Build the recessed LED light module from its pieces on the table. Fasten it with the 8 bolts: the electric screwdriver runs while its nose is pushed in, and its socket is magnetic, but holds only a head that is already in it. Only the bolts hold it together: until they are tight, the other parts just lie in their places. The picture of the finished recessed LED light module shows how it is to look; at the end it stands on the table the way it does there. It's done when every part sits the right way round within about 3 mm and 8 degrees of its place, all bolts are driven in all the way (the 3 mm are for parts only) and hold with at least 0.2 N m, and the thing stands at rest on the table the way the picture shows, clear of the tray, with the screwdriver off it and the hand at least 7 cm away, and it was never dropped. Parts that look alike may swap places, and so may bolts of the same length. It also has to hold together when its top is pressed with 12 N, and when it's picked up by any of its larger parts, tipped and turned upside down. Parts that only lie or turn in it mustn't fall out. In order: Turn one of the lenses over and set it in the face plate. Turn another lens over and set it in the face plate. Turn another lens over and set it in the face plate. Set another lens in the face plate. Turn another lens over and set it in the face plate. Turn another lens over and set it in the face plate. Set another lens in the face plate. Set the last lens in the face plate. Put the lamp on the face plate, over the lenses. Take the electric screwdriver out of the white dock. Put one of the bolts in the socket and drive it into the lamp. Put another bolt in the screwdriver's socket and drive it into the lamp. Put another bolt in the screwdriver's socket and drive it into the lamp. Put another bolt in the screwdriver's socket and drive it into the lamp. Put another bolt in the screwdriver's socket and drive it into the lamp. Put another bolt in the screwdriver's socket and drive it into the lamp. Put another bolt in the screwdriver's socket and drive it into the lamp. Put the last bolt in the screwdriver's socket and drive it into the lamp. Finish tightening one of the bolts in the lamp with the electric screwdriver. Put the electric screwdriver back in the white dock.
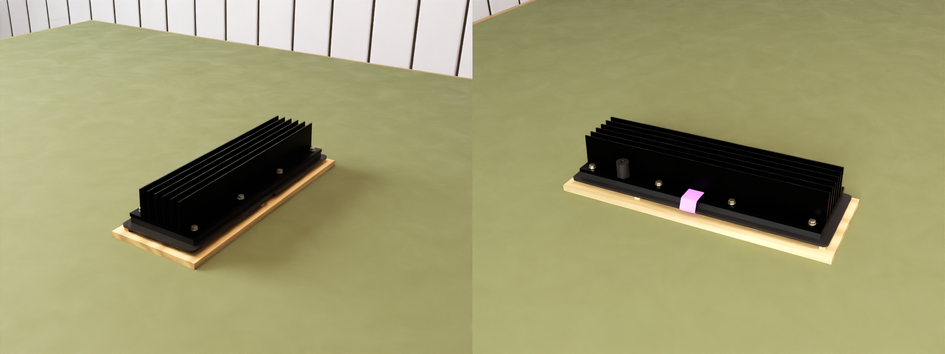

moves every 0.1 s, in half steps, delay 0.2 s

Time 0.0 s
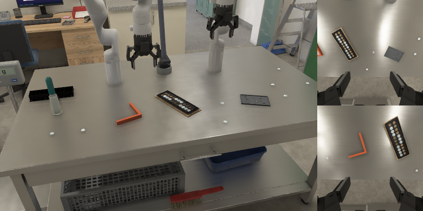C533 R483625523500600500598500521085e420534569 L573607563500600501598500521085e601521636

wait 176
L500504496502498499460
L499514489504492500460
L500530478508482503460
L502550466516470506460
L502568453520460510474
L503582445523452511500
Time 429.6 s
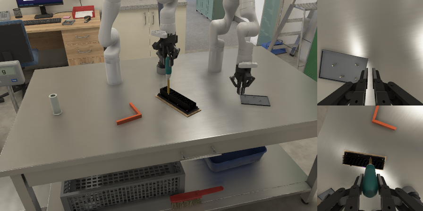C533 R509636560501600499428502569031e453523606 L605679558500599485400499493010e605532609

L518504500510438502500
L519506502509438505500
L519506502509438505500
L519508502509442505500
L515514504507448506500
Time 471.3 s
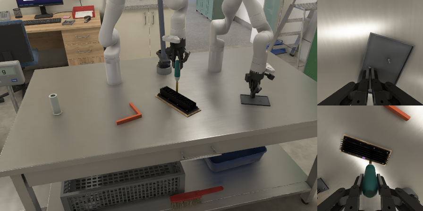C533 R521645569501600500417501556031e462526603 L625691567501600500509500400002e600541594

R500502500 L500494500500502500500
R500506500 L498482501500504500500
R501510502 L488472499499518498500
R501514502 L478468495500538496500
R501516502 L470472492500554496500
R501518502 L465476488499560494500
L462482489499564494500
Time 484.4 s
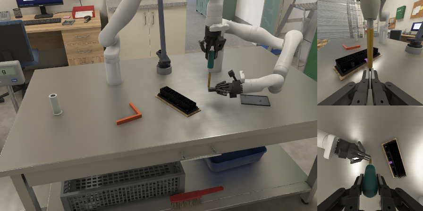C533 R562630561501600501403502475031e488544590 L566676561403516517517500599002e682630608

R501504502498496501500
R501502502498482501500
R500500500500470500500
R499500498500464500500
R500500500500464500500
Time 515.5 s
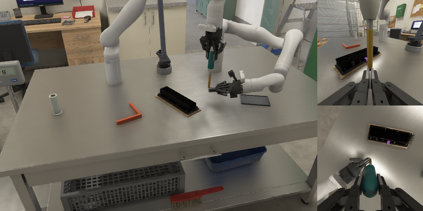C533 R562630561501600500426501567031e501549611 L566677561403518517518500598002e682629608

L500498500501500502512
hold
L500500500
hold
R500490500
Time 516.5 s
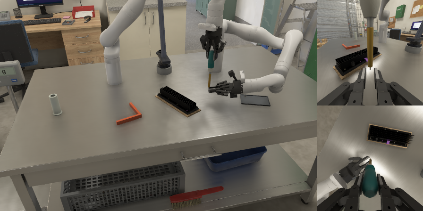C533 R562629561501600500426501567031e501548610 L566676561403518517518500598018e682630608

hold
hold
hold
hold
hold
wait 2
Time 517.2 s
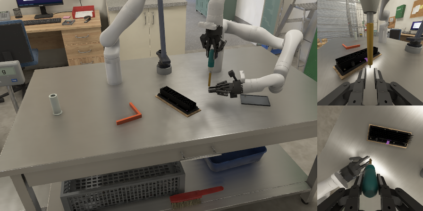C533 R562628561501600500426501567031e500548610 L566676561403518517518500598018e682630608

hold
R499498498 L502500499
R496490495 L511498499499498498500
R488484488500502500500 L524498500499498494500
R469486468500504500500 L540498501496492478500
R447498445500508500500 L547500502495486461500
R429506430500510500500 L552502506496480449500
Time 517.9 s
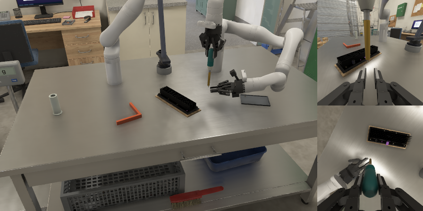C533 R561626560501600500426501567031e500547609 L569676561404521516516500599018e683628609

R424510428500510500500 L549504510498478444492
R423516426498510501500 L550504512498476439500
R422522424498510501500 L550506512499476438500
R430526432498508501500 L550506512503472441500
R442526443498508501500 L548506513506468446500
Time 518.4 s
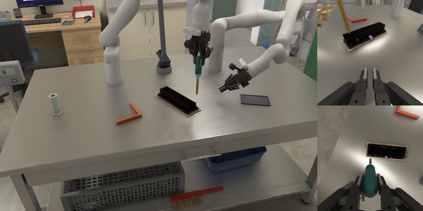C533 R540630540501600500433501574031e492543601 L584678563427568497495499600010e677578620

R465528468 L546504513508462452500
R482524486 L546504513510458455500
R496514497500500500500 L544502512512456461500
L543500511513454467500
L542500509514452473500
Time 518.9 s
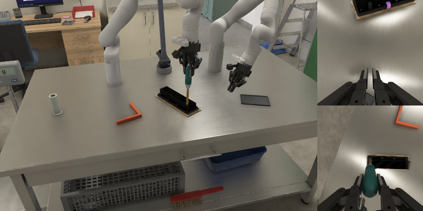C533 R531636532500600499436501576031e490542597 L595679566461591486465499594010e652548621

L540500510514450478500
L540502510514446482500
L538502511513444485500
L538502511514442487500
L536502511516440488500
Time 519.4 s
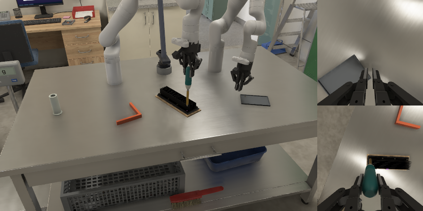C533 R532637532500600499436501576031e490543597 L607680569489598487423499564010e621532617

L535506512518442491500
L533512513516446492500
L527518509513456494500
L514524507507474497500
L504524505504490498500
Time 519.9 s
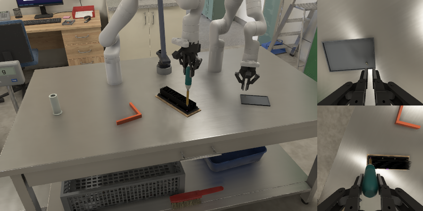C533 R532637532500600499436501576031e490543597 L616682572500600497402500519010e610532610

L502516504
L501506502
L500502500500500500500
hold
L500500500
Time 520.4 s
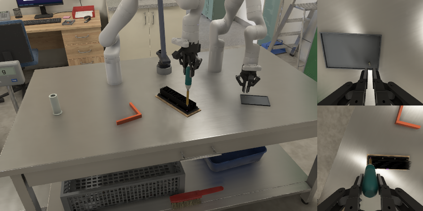C533 R532637532500600499436501576031e490543597 L616685573500600499401500514010e610534607

hold
hold
hold
hold
hold
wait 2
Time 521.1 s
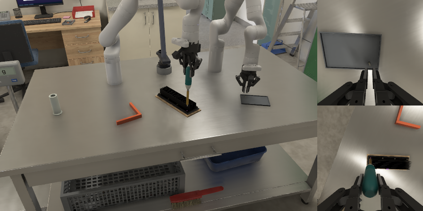C533 R532637532500600499436501576031e490543597 L616685573500600499401500514010e610534607

hold
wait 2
R500500500 L500500500500500500503
R500510500 L499502498500496500503
R499522503 L500502496500492500503
R499532503 L500504496500488500496
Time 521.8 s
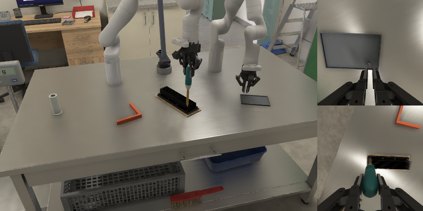C533 R532637532501600499436501576031e490543597 L616685573500600499401500514010e610534607

R500530500 L500506496500486500500
R500522500 L500508496501484502500
R500514500 L501508493500484500500
L502508495502484499500
L499512494502486499500
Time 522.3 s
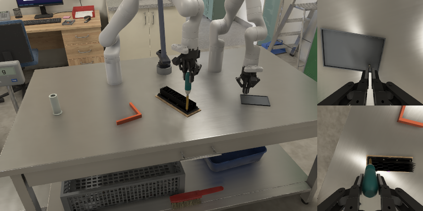C533 R531644532501600499435501576031e492544597 L616686571500600499400500502006e610535605

L500514496500490500500
L501514497
L502508495500498500500
L502504490
L502500486
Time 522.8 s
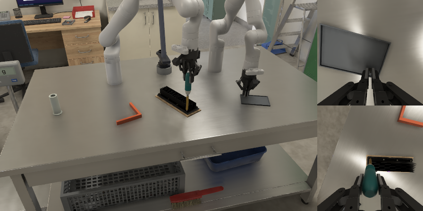C533 R531644532500600499435501576031e492544597 L616690570500600500400500493006e609537601

R500500500 L502500486
L502500486
L501500488500500500504
L501500493
hold
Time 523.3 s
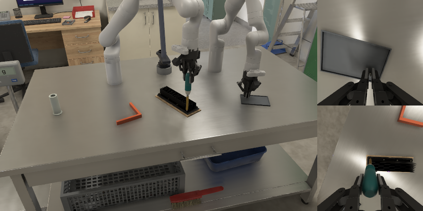C533 R531645532500600499436501576031e492544597 L617690566500600500400500492006e609539599

L500500500
L500498500
L500490504
L500480509
L498478514
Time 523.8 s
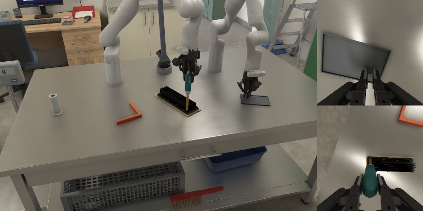C533 R531645532500600499436501576031e492544597 L617690566500600500400500492009e609539599

L498484519
L500492513
L502496504
hold
hold
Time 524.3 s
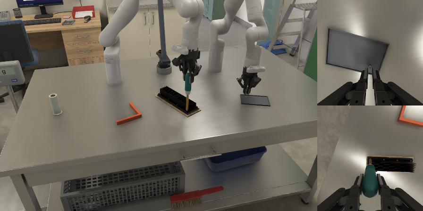C533 R531645532500600499436501576031e492544597 L617686569500600500400500492009e608536604

hold
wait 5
L500500500500500500503
R500500500 L500502500503498501503
R500506500 L499502503505498502497
R500510500 L499502503509496500500
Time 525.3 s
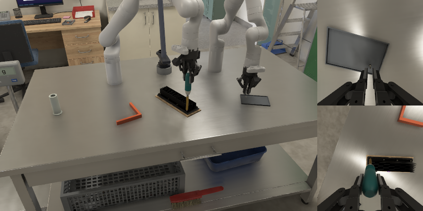C533 R531645532500600499436501576031e492544597 L617686569500600500400500492013e608536604

R500514500 L501502502512494501500
R500520500 L500504500514494502500
R501520502 L499504503514494502500
R501518502 L496504502514494502500
L501504502514494502500
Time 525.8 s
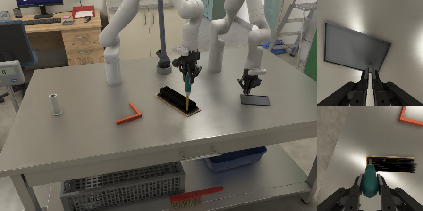C533 R532646532500600499436501576031e493545596 L617686570498599511401500487006e608539599

L501506502514494502500
L499508503514494502500
L498512501512496501500
L498518501
L500516500
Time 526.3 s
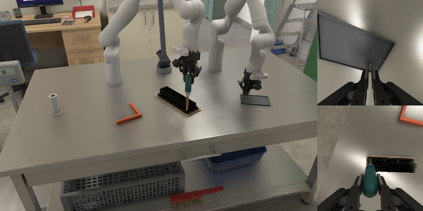C533 R532646532500600499436501576031e493545596 L616688571496598522402500482006e608543594

L501510502
hold
R499516503 L500502500500500500494
hold
hold
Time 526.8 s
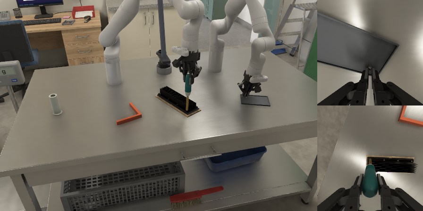C533 R532646532500600499436501576031e493545596 L616690570496597523402500482006e609545591

hold
hold
hold
hold
hold
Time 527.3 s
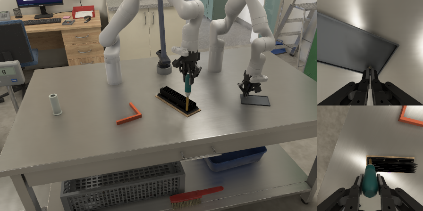C533 R532646532500600499436501576031e493545596 L616690570496597523402500482002e608545591

hold
hold
hold
hold
hold
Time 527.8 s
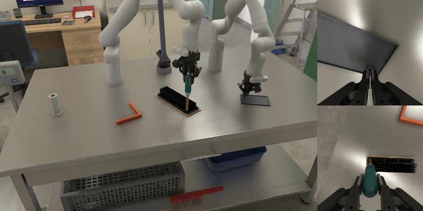C533 R532647532500600499436501576031e493545596 L616690570496597523402500482002e608545591

hold
hold
hold
hold
hold
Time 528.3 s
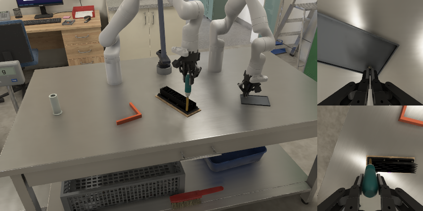C533 R532647532500600499436501576031e493545596 L616690570496597523402500482002e608545591

hold
hold
hold
hold
hold
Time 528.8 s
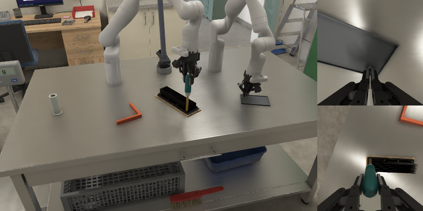C533 R531647532500600499435501576031e492545596 L616690570496597523402500482002e608545591

hold
hold
hold
hold
hold
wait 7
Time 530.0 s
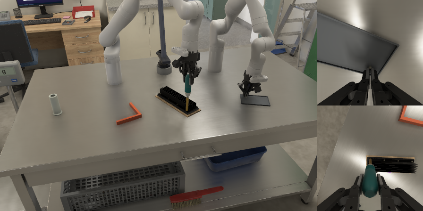C533 R531647532500600499436501576031e493545596 L616690570496597523402500482002e608545591

hold
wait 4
L500494500
L499484498
L488472493496512500500
L469466486491532500500
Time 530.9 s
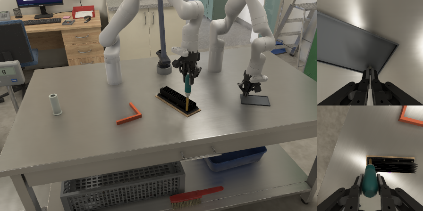C533 R531647532500600499436501576031e493545596 L616690571496597523402500482002e608545591

L454466482487548500500
L449470480482554500500
L444472480479556503500
L441470479480558505500
L441470479481558507500
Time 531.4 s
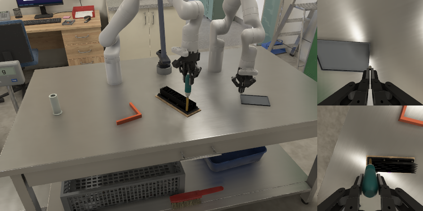C533 R531647532500600499436501576031e493545596 L605681566502599510403500522002e602536601

L439474483482558509500
L439476483484558512500
L438476481485558514500
L442478481487556515500
L442480481488554517500
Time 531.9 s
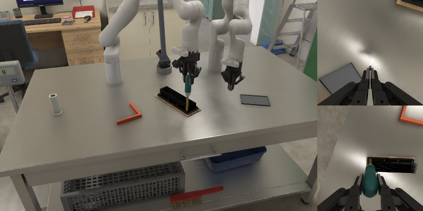C533 R531647532500600499436501576031e493545596 L589674561495600495428500569002e603531610

L443480478489552519500
L443482478491550522500
L444482480491548524500
L444484480493546528500
L440486480496548529500
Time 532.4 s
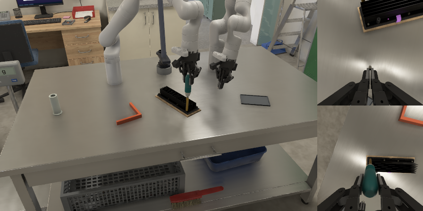C533 R531647532501600499436501576031e493545596 L576669556478597491464500593002e612532612

L435488480497548535500
L429488481499546540500
L425496478503538547500
L423504477508532554500
L427514477510522559500
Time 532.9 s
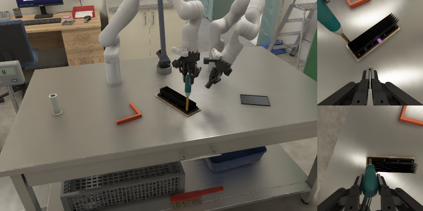C533 R531647532501600499436501576031e492545596 L558665551449586503506501600002e633546602

L432520477511512561500
L437528479512506558500
L446532479511504552500
L465534488509502533500
L485530496505502515500
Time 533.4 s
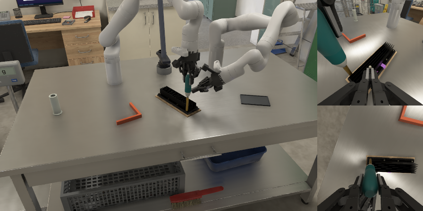C533 R531647532500600499436501576031e493545596 L540669546416551518522500598002e654587584

L495518498
hold
L500504500
hold
hold
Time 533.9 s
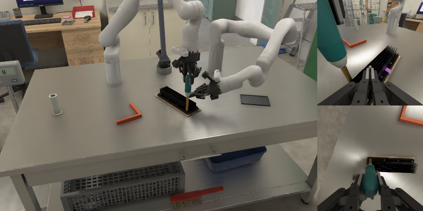C533 R531647532500600499436501576031e493545596 L537674544411541521523500597002e656606579

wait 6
L500508500
L500522500
R501508502 L500526500
R501500502 L498518501
R501492502 L500508500
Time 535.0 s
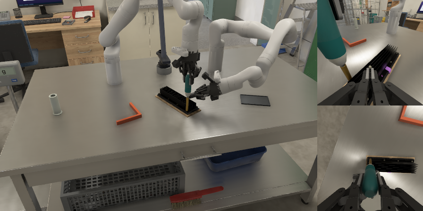C533 R531647532500600499436501576031e493545596 L537677544411541521523500597002e656609578

R501484502 L500504500
R501468502
R501448502
R500452500
R501468502
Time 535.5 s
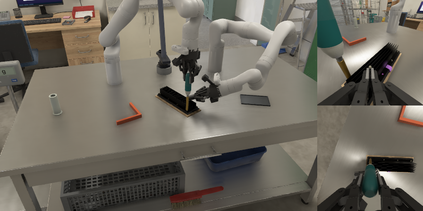C533 R532643532500600499435501576031e492544597 L537678544411541521523500597002e656609578

R503482501
R502492499
hold
hold
hold
